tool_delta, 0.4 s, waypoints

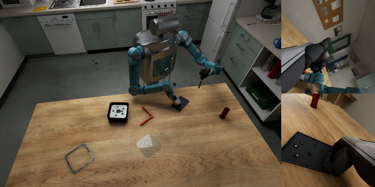R 283 1136 865, 15 98 13, 54 3 -84, 0, tips 17 41 106, 19 53 107, 7 45 63. L 408 807 953, -93 -33 15, 19 -9 98, 0, tips 65 -96 79, 21 -31 71, 5 -31 61. Base. Camera 1902, -2 75 67, 100 3 0

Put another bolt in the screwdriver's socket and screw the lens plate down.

R505499475500500500501t503516489i503485489m500500500 L500500500500499500500t499500501i501498495m501497497 B500500500
